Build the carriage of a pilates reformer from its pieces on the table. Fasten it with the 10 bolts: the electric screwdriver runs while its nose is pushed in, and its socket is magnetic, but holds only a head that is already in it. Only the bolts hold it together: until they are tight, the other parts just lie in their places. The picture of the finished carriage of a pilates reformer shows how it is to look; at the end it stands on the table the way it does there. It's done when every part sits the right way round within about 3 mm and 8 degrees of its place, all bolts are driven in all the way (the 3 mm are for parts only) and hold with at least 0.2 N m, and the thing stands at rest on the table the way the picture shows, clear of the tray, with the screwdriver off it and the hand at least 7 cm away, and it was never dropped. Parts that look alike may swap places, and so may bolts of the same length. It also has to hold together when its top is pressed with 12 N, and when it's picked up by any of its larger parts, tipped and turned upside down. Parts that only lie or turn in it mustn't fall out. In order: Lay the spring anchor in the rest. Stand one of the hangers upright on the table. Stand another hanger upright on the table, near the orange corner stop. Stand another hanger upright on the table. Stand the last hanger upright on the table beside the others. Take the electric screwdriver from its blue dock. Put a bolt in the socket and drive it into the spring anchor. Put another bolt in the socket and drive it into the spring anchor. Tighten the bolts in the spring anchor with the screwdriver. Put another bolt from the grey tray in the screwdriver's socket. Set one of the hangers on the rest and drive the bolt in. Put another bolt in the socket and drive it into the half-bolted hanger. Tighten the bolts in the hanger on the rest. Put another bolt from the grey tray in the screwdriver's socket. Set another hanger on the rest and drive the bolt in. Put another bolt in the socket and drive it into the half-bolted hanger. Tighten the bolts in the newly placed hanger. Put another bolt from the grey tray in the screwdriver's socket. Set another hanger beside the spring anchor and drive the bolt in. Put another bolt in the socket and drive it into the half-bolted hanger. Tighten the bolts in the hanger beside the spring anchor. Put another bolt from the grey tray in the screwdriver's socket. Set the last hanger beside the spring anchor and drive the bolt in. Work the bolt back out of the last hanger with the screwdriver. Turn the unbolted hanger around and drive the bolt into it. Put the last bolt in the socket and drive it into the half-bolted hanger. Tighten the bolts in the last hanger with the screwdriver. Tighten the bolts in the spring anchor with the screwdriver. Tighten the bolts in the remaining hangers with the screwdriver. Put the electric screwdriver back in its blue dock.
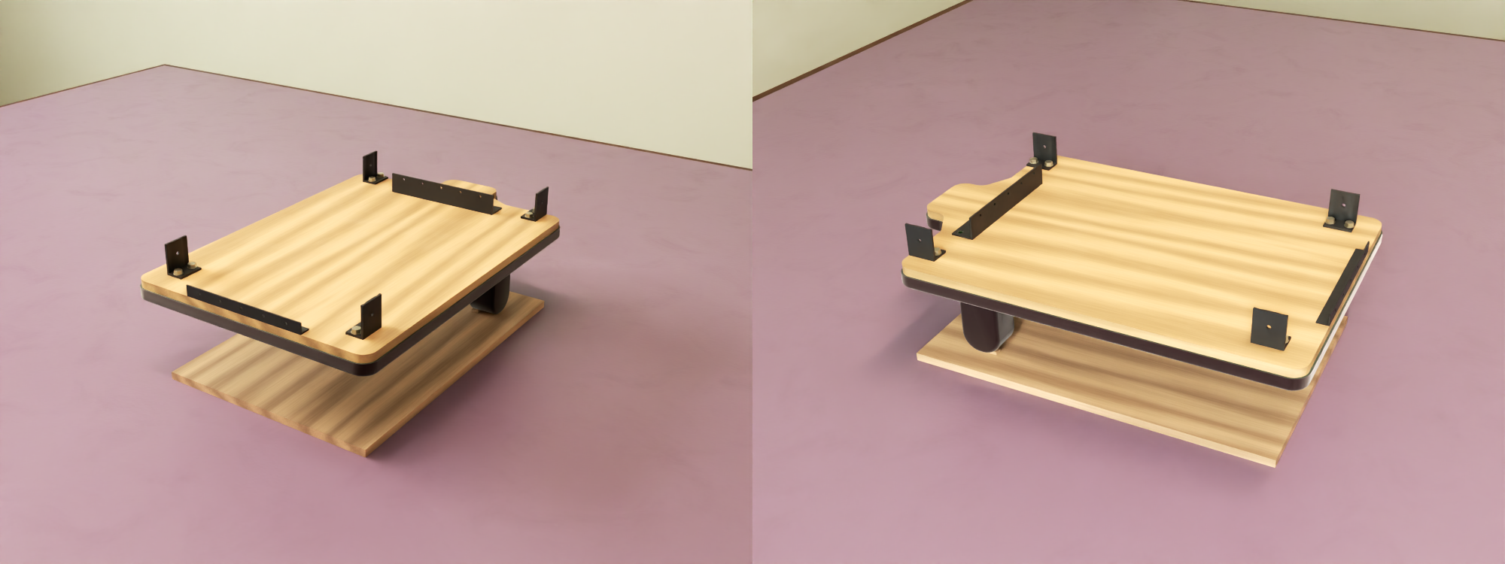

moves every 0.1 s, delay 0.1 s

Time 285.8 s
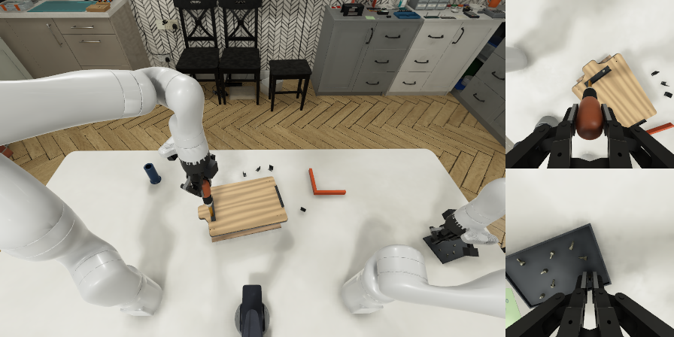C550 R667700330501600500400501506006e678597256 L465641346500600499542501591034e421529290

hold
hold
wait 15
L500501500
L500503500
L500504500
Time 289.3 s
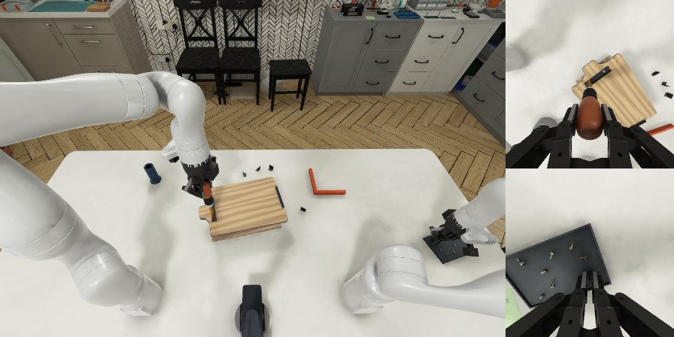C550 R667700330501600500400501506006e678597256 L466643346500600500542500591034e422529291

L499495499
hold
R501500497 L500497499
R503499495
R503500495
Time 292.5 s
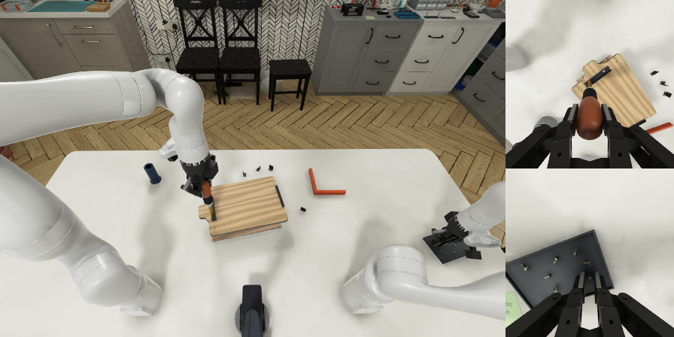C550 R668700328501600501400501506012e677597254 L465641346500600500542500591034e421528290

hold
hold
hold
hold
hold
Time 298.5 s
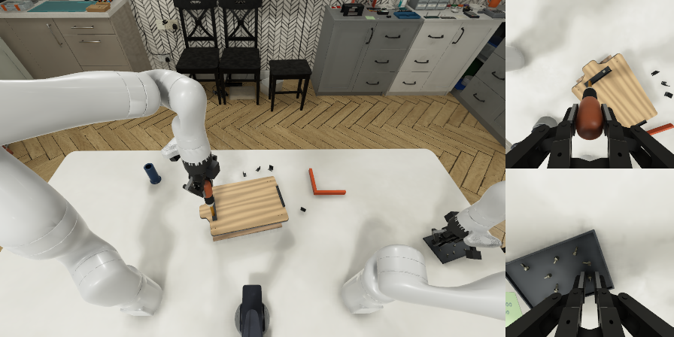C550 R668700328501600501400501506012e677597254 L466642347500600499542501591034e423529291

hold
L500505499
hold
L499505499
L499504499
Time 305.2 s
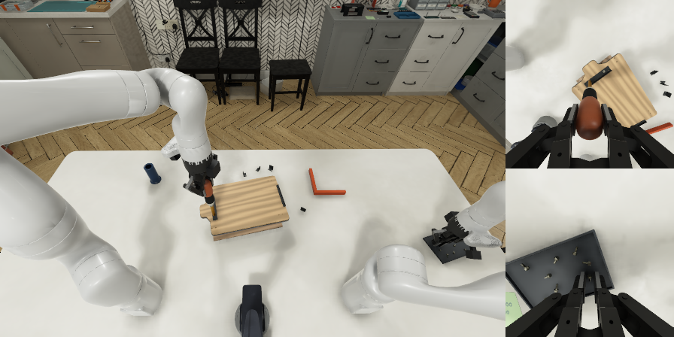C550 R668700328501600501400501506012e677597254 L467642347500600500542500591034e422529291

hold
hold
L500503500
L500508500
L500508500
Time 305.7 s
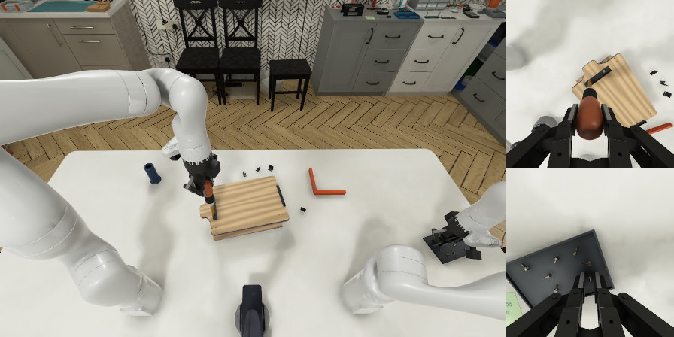C550 R668700328501600501400501506012e677597254 L467642347500600500542501591034e423529291

hold
L500502499
L500498499
L500497499
L500498500
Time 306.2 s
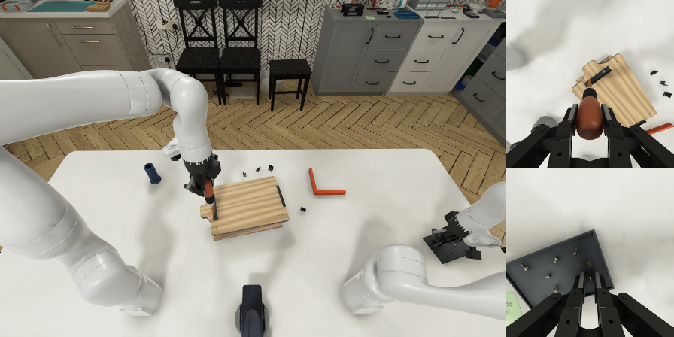C550 R668700328501600501400501506012e677597254 L467642347500600500542500591034e423529291

L500498500
hold
hold
hold
hold
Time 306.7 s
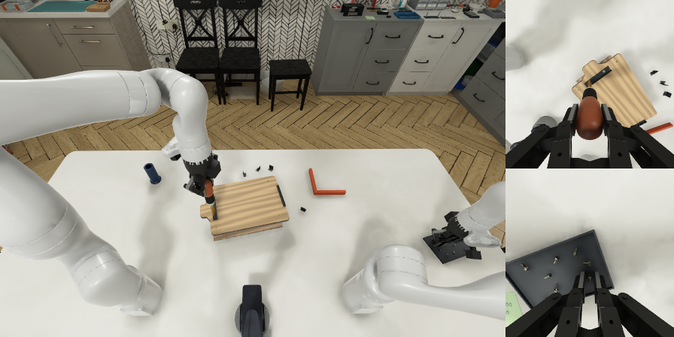C550 R668700328501600501400501506012e677597254 L467642347500600500542500591034e423529291

hold
hold
hold
hold
hold
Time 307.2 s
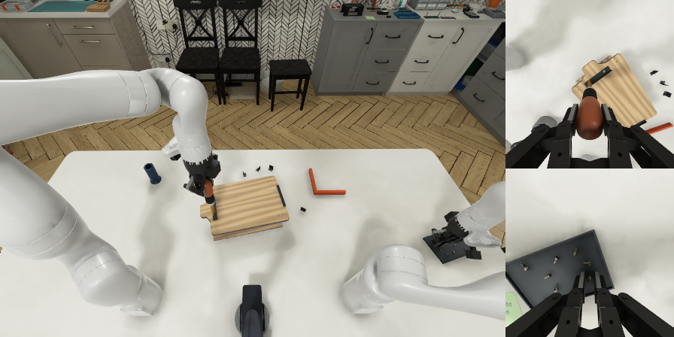C550 R668700328501600501400501506012e677597254 L467642347500600500542500591034e423529291

hold
hold
hold
hold
hold
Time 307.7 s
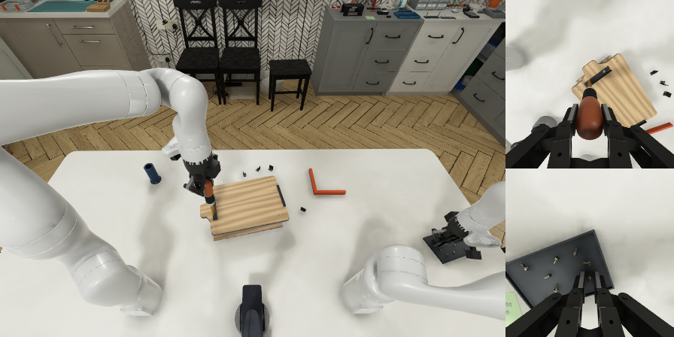C550 R668700328501600501400501506012e677597254 L467642347500600500542500591034e423529291

hold
hold
hold
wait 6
L500501500
L500505500
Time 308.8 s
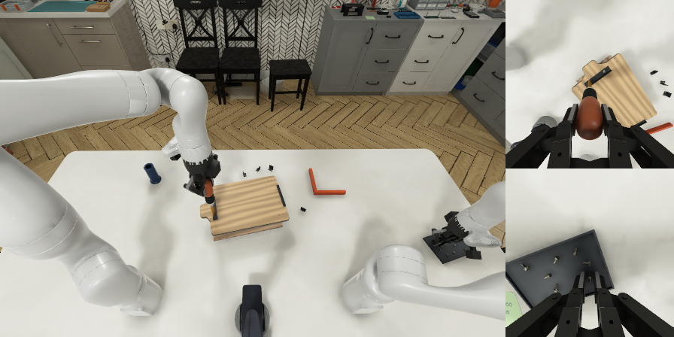C550 R668700328501600501400501506012e677597254 L467642347500600500542500591034e423529291

L501507500
L500505500
L500502500
L499500500
L499499500
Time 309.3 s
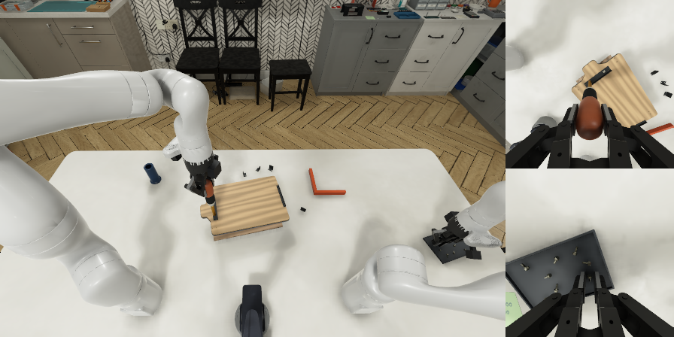C550 R668700328501600501400501506012e677597254 L467642347499600499542501591034e423529292

L500498500
hold
hold
L500499500
hold
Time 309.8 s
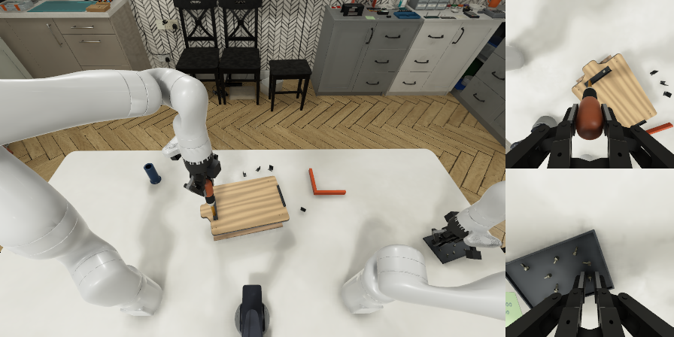C550 R668700328501600501400501506012e677597254 L467642347500600500542501591034e423529292

hold
hold
hold
hold
hold
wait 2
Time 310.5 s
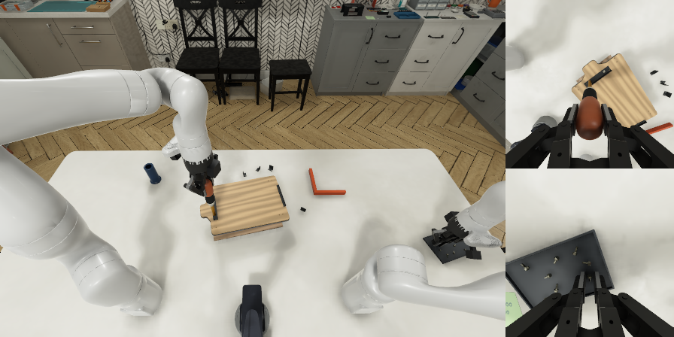C550 R668700328501600501400501506012e677597254 L467642347500600499542501591034e423529291

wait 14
L500503500
L500508500
L500506500
L500499499
L500497499
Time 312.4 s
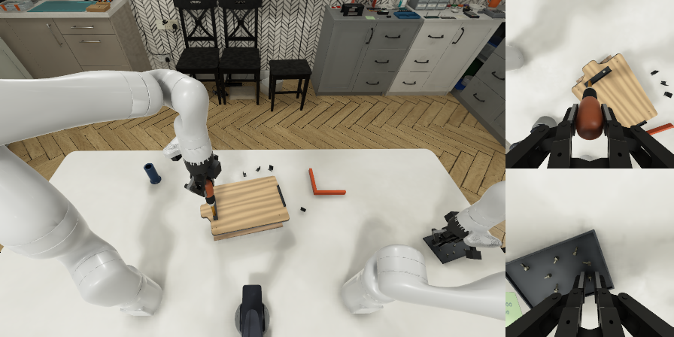C550 R668700328501600501400501506012e677597254 L467642347500600499542501591034e423529292

L500498500
hold
hold
hold
hold
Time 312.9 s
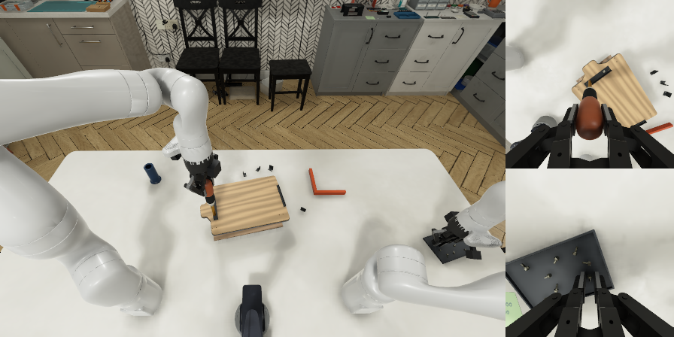C550 R668700328501600501400501506012e677597254 L467642347500600499542501591034e423529292

hold
hold
hold
hold
hold
hold
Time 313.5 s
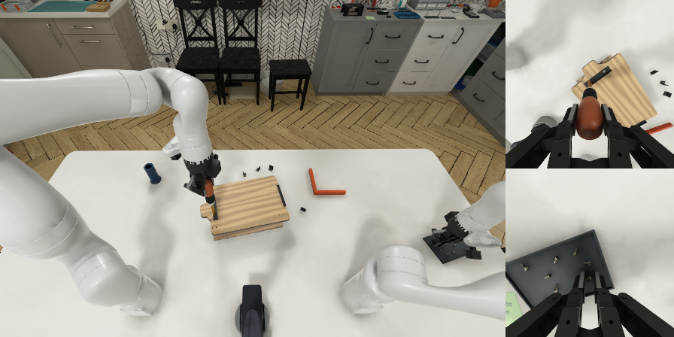C550 R668700328501600501400501506012e677597254 L467642347500600499542501591034e423529292

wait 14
L500503500
L501508500
L500506500
L500499499
L499497499
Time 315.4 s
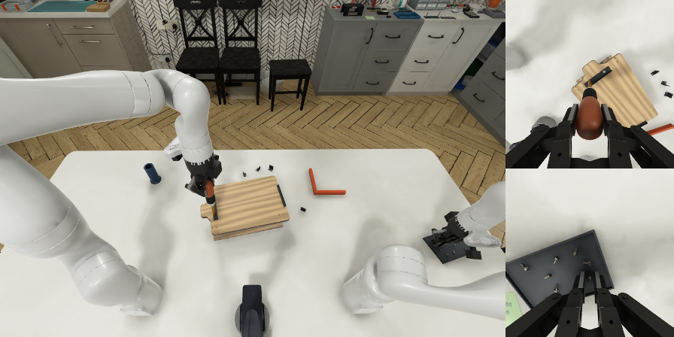C550 R668700328501600501400501506012e677597254 L467643347499600499542501591034e424529292

L500499500
L500499500
L500499500
hold
hold
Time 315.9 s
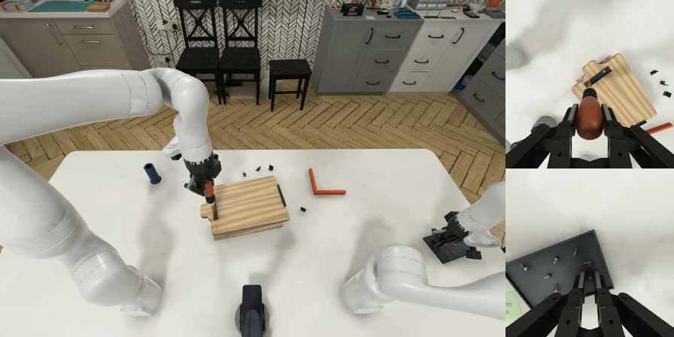C550 R668700328501600501400501506012e677597254 L467642347500600500542501591034e423529292

hold
hold
hold
hold
hold
hold
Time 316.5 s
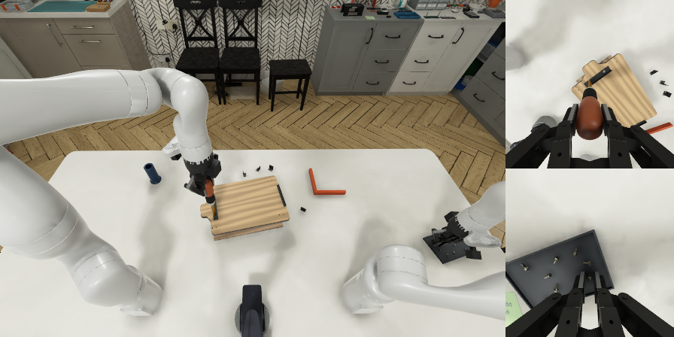C550 R668700328501600501400501506012e677597254 L467642347500600500542500591034e423529292

hold
hold
hold
hold
hold
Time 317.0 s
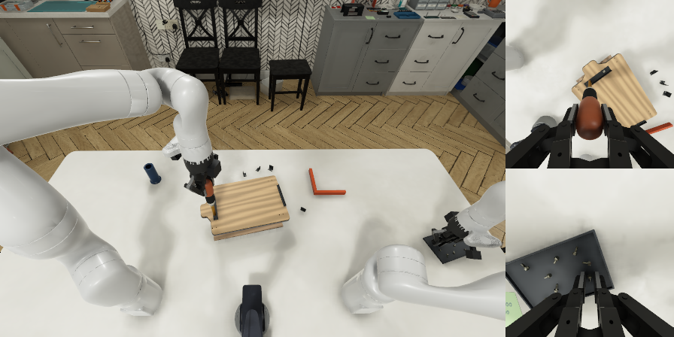C550 R668700328501600501400501506012e677597254 L467642347500600500542501591034e423529292

hold
hold
hold
hold
hold
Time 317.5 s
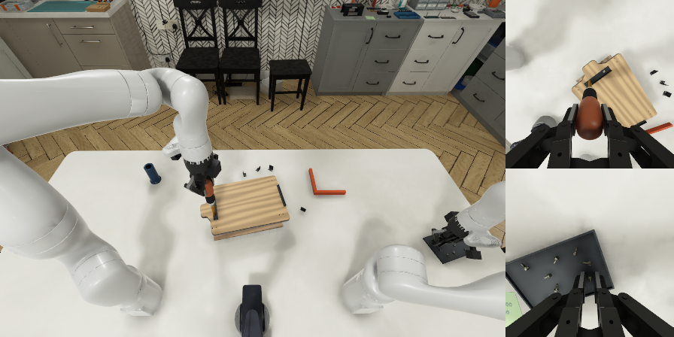C550 R668700328501600501400501506012e677597254 L467642347500600500542501591034e423529292

hold
hold
hold
hold
L500503500
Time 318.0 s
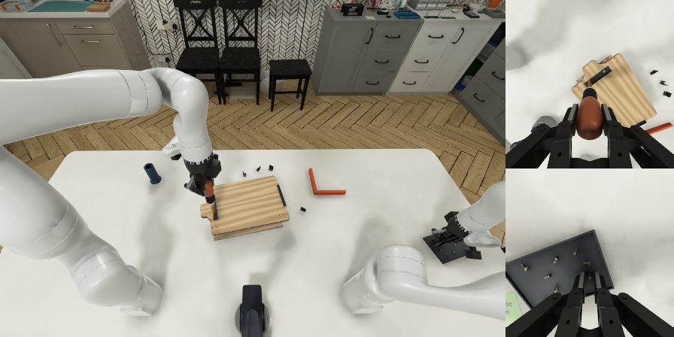C550 R668700328501600501400501506012e677597254 L467642347500600500542500591034e423529292

L500508501
L500507501
L500500500
L500498499
L499498499
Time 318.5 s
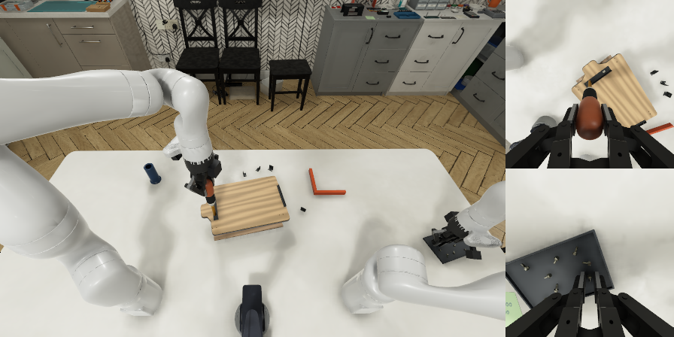C550 R668700328501600501400501506012e677597254 L467642347500600499542501591034e423529292

hold
hold
L500499500
hold
hold
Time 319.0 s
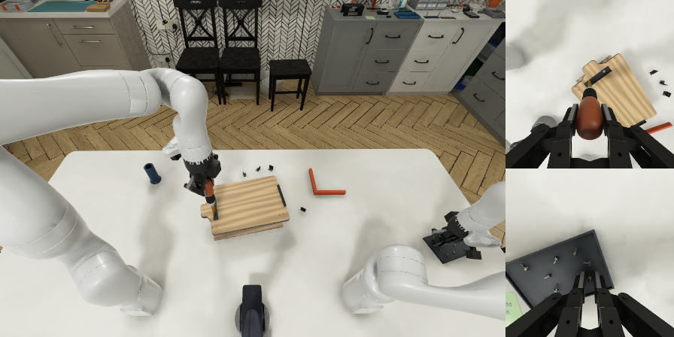C550 R668700328501600501400501506012e677597254 L467642347500600500542500591034e423529291

hold
hold
hold
hold
hold
